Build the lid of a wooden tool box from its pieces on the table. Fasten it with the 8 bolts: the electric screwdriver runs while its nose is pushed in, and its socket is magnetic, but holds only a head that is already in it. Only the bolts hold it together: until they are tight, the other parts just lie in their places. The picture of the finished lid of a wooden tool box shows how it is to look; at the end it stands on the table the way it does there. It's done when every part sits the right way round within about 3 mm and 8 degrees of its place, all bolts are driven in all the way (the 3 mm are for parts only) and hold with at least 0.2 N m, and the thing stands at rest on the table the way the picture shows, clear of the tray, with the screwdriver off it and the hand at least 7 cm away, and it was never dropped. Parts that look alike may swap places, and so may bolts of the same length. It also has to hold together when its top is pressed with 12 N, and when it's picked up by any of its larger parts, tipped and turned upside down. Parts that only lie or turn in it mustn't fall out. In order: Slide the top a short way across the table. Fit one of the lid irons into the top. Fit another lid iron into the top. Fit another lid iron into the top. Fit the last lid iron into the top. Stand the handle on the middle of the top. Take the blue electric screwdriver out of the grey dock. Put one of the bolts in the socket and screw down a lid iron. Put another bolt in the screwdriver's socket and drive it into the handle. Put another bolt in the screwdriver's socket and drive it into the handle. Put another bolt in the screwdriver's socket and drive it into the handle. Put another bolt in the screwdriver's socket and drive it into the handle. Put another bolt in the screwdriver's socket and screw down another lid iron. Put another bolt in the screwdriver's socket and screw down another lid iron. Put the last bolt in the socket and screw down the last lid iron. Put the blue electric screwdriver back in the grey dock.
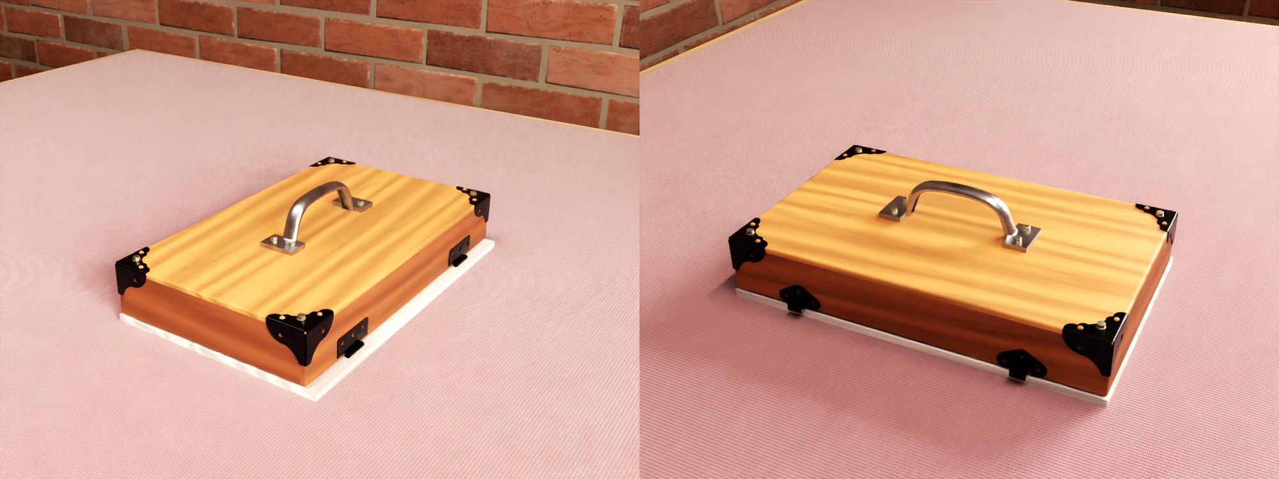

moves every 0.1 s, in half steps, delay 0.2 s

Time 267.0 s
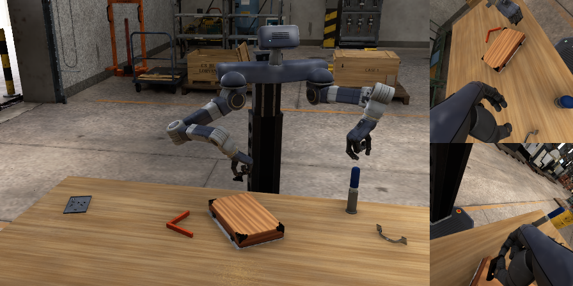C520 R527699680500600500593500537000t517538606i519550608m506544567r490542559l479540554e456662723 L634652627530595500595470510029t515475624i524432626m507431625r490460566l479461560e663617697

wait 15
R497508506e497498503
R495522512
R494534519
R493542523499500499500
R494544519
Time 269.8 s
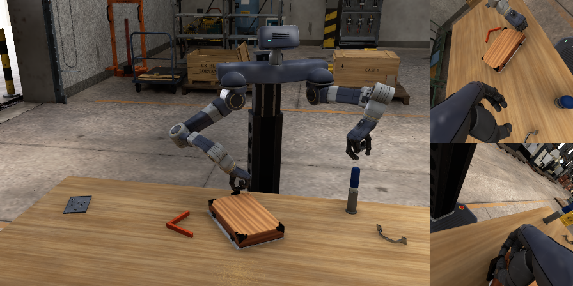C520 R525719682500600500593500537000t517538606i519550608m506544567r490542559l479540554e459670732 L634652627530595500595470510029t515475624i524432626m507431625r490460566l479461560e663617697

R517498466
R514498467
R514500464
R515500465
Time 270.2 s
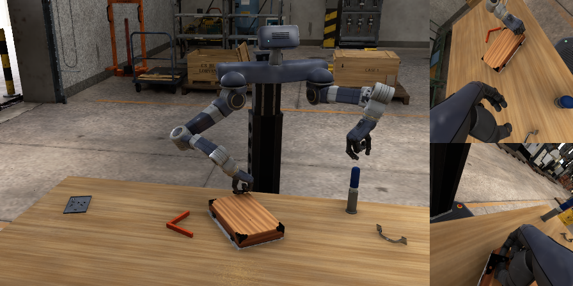C520 R529719675500600500593500537000t517538606i520550607m506544567r490542559l479540554e461670724 L634652627530595500595470510029t515475624i524432626m507431625r490460566l479461560e662617697

R515500468
R511500472e509490465
R510500477
R508500485
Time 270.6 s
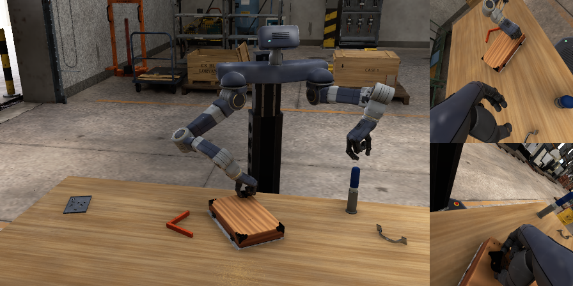C520 R532719668500600500593500537000t517538606i519550607m506544567r490542559l479540554e464669716 L635652627530595500595470510029t515475624i524432626m507431625r490460566l479461560e663617697

hold
hold
hold
hold
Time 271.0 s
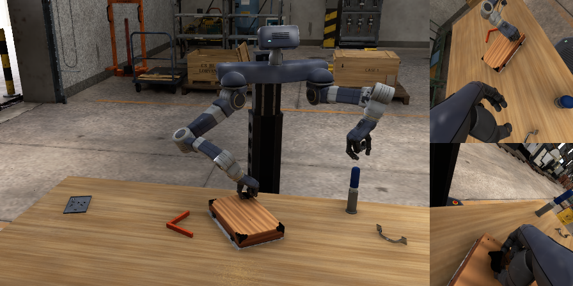C520 R532719666500600500593500537000t517538606i519550607m506544567r490542559l479540554e465668714 L635652627530595500595470510029t515475624i524432626m507431625r490460566l479461560e663617697

hold
Ri500498499
R499500501t500502500i500499500
Rt500499500i500501500
R499498499t500498500i500502500
R500498494t500499500i500499500
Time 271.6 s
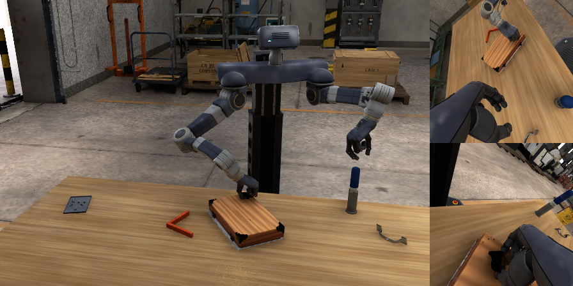C520 R532719666500600500593500537000t517538606i519550608m506544567r490542559l479540554e464668714 L635652627530595500595470510029t515475624i524432626m507431625r490460566l479461560e663617697

R502500491t500499500i500501500
R502500489t500496500i499503500
R502492489t500487501i498517500m500499503r500500502l500500502
R501484493t499481501i497524500m500499505r500500503l500499504
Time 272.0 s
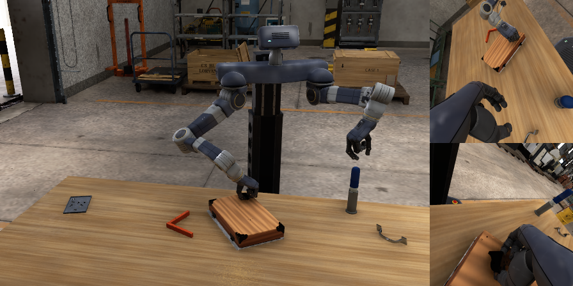C520 R532719663500600500593500537000t517535606i519552607m506545567r490542559l479540554e465668712 L634652627530595500595470510029t515475624i524432626m507431625r490460566l479461560e663617697

R501472499t498484501r500500503
R501458501t499492500i499510500m500500504l500499503
R500448503t500499499m500500503r500500502
R499446501l500500502e492474485
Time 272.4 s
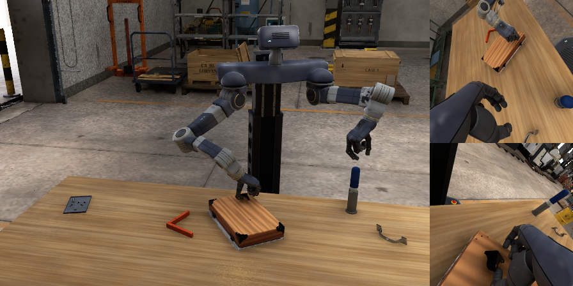C520 R533714662500600500593500537027t515517608i516575607m506543572r490541563l479539558e465666711 L634652627530595500595470510029t515475624i524432626m507431625r490460566l479461560e663617697

R499460501r500500502
hold
Rr500499501
Rr500499501
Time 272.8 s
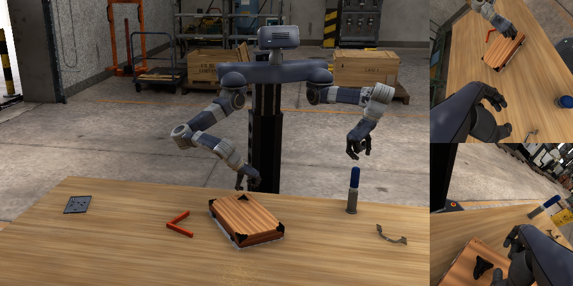C520 R532705662500600499593500537026t516518607i516575608m506543574r490541565l479539560e463662709 L634652627530595500595470510029t515475624i524432626m507431625r490460566l479461560e663617697

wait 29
R500496503
R501486501
R501476501
R500476503
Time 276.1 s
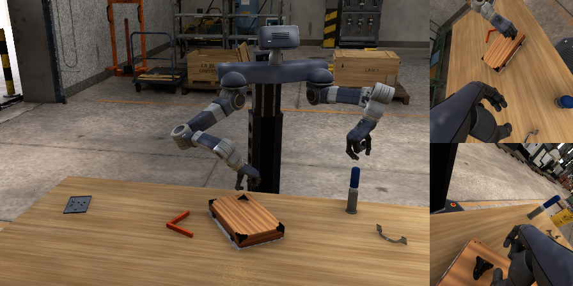C520 R532705662500600500593500537026t516518607i516575608m506543574r490540566l479539560e463662709 L634652627530595500595470510029t515475624i524432626m507431625r490460566l479461560e663617697

R500480503
hold
R501496501
hold
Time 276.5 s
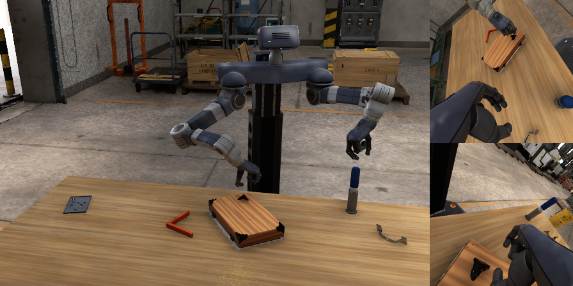C520 R532701662500600499593500537026t516518607i516575608m506543574r490540566l479539560e463661708 L634652627530595500595470510029t515475624i524432626m507431625r490460566l479461560e663617697

hold
hold
B499499501
B496494510
B491484526
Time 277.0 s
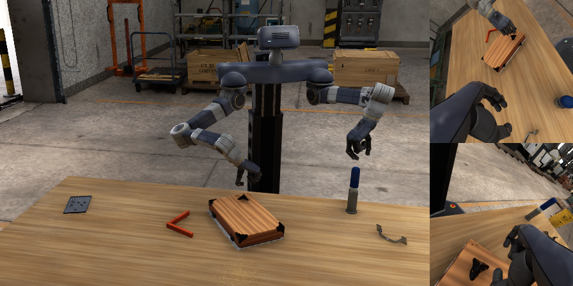C520 R533701662500600500593500537026t516518607i516575608m506543574r490540566l479539560e463661708 L635652627530595500595470510029t515475624i524432626m507431625r490460566l479461560e662617697

B486473542
B481464555
B478459563
B478457566
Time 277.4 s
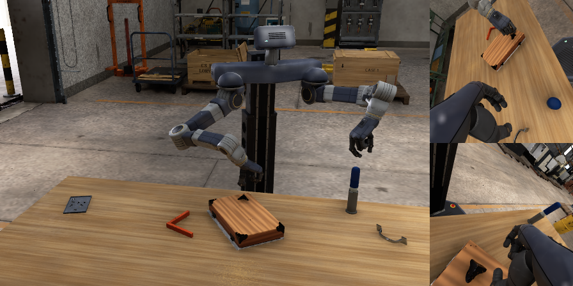C520 R535701663500600500588500548026t516518607i516575608m506543574r490540566l479539560e460661700 L640652640530595503593470521029t515475624i524432626m507431625r490460566l479461560e660617712

B479459564
B481464557
B484471545
B490481530
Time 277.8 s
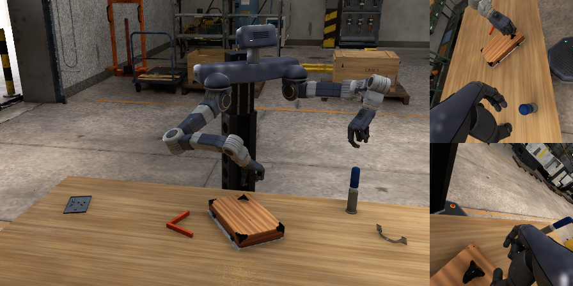C520 R536701664500600500577500564026t516518607i516575608m506543574r490540566l479539560e456661687 L644652662529595509587470538029t515475624i524432626m507431625r490460566l479461560e650617736

B496492514
hold
hold
R500498503
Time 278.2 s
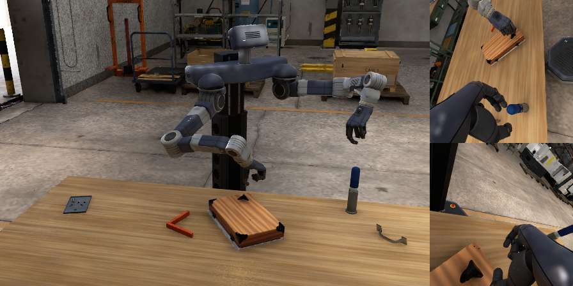C520 R537701664500600500574500568026t516518607i516575608m506543574r490540566l479539560e456660682 L645652668528595510585470543029t515475624i524432626m507431625r490460566l479461560e646617743

R495498503500500500500
hold
hold
hold
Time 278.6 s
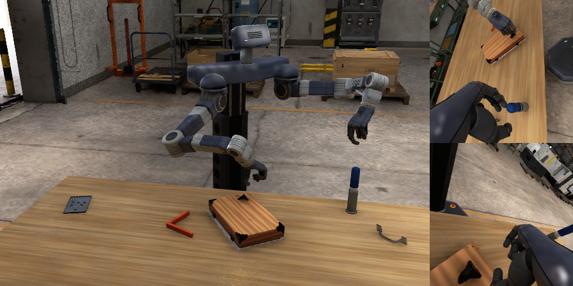C520 R537701664500600500574500568026t516518607i516575608m506543574r490540566l479539560e456660683 L645652668528595510585470543029t515475624i524432626m507431625r490460566l479461560e647617743

hold
hold
hold
hold
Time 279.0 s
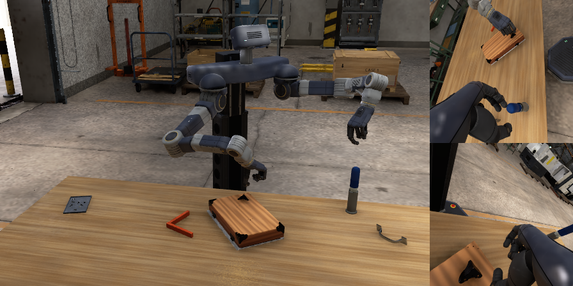C520 R537701664500600500574500568026t516518607i516575608m506543574r490540566l479539560e456660683 L645652668528595511585470543029t515475624i524432626m507431625r490460566l479461560e647617743

Rt501498505i500504507m500500506
Rt501490513i501514515m499503523
Rt501480517i503524516m498532546
Rt499474511i504522509m499558543
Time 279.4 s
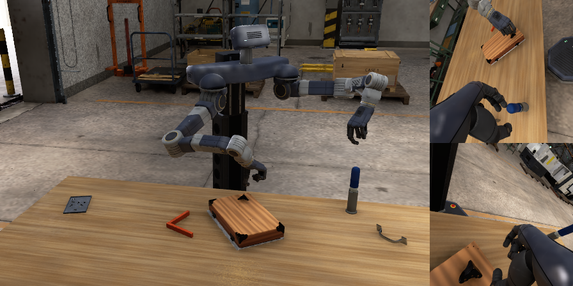C520 R537701664500600500574500568032t517515612i516581616m506543582r490540566l479539560e456660683 L645652668528595511585470543029t515475624i524432626m507431625r490460566l479461560e647617743

Rt501480504i506514502m501553527
Rt498490499i505506499m502535505
Rt498496499m501514499
hold
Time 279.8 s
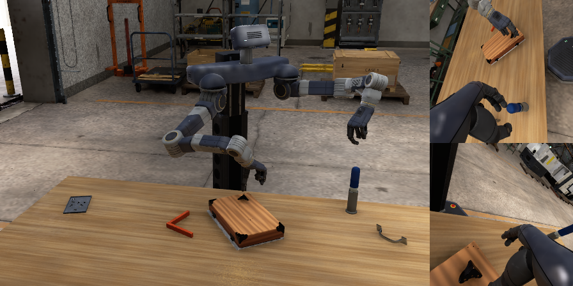C520 R537701664500600500574500568096t517489624i522605625m506600626r490540566l479539560e456660683 L645652668528595511585470543029t515475624i524432626m507431625r490460566l479461560e647617743

hold
Rm500501500
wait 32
Rt500506501i500495501m500496500
R499502510494500500500i500494501m500494500
R498504517487502499500t500507501i500492501m500492500
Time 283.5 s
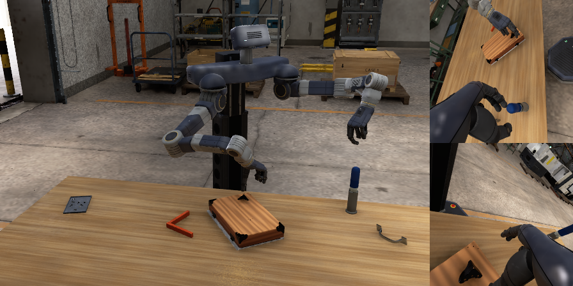C520 R537701664500600500574500568096t515489623i524605624m506606625r490540566l479539560e456660683 L645652668528595511585470543029t515475624i524432626m507431625r490460566l479461560e647617743

R499506526479502500500t500512500i500487500m500487500
R497508530475502501500t500504501i500498501m500498501
R498512536470504500500t501516501i500493501m500493500r500500499l500500498
R498514541466504499500t501527499i499487500m500487499r500500497l501500497
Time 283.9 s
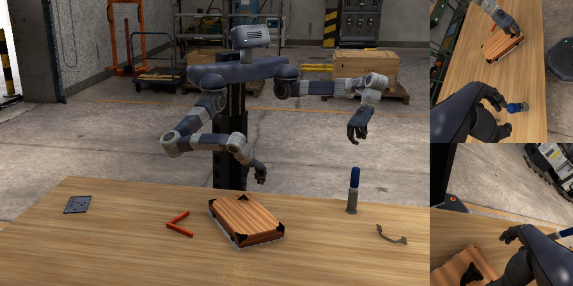C520 R537702668500599486574510566077t515501624i524592626m506594625r490540566l479539560e452662687 L645652668528595511585470543029t515475624i524432626m507431625r490460566l479461560e647617743

R494514543464502498500t502536496i499481499m500481498
R490514542464498498500t503537490i499479497m500479496r500500497l501501497e470506540
R485512538467494495500t503534486i499475495m500476495r500500497
R481510531473488492500t502525488i499477494m500478495l500500498
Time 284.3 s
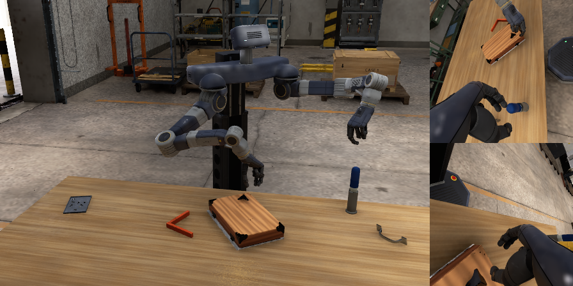C520 R536705676500592461575526560025t517535622i523575625m506577623r490540563l479539557e445665696 L645652668528595511585470543029t515475624i524432626m507431625r490460566l479461560e647617743

R475504516487480488500t501515493i499483495m500484496r500500497l500500498
R472498499501474487500t500506499i499489497m500491499l500500498
R471496485511474488500t497473511i501507504m500509506r500500505l500499504
R473492479516474491500i501507503m500511506l500499505
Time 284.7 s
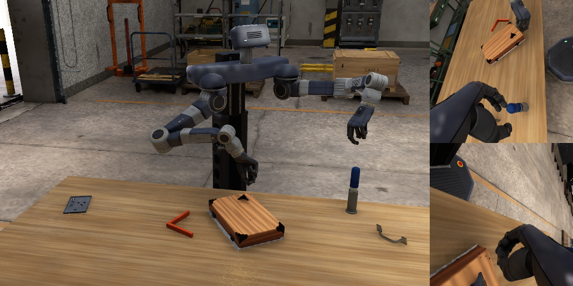C520 R531706679514586451569527567000t518553614i522560622m506556619r490540559l479540554e437664708 L645652668528595510585470543029t515475624i524432626m507431625r490460566l479461560e647617743

R479490476522474493500
R483488474527476494500
R487488475530478497500r500500501l500500501
R490488475530478500500
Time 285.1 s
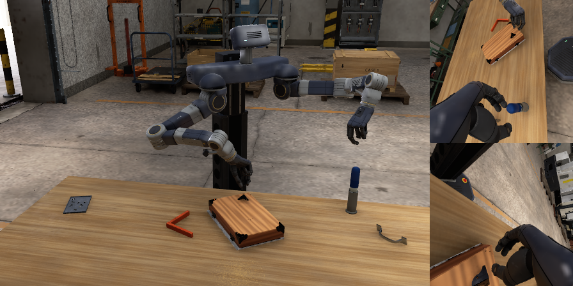C520 R527705674527591470556511582024t515527625i523566625m506566625r490540565l479539559e436661705 L645652668528595511585470543029t515475624i524432626m507431625r490460566l479461560e647617743

R493488478530480505500
R499488480530484508500e537476434
R502488483529486510500
R505490486528488511500
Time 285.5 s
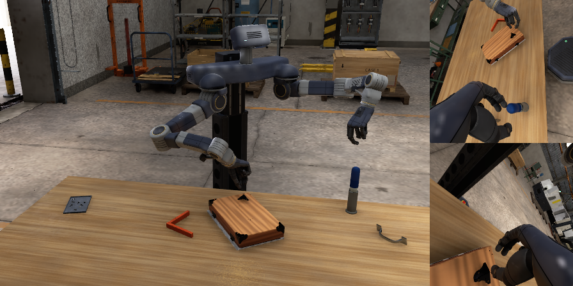C520 R525702670528596496543492590025t515526625i523567625m506566625r490540566l479539559e443657692 L645652668528595511585470543029t515475624i524432626m507431625r490460566l479461560e647617743

R506490490523492513500
R508492494522494514500
R507494495518496513500
R505496497515496510500e531488471
